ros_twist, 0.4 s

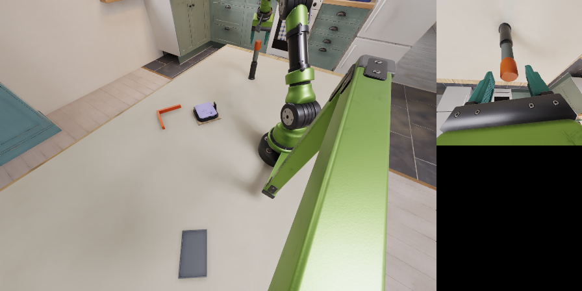R 362 -479 981, 15 -36 -92, 93 37 0, 64. Camera 21 439 1297, 33 -49 -81, -83 -56 0

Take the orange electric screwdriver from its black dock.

twist: {linear: {x: 0.001, y: 0.000, z: -0.039}, angular: {x: 0.00, y: 0.00, z: 0.00}}
gripper: {position: 0.064}
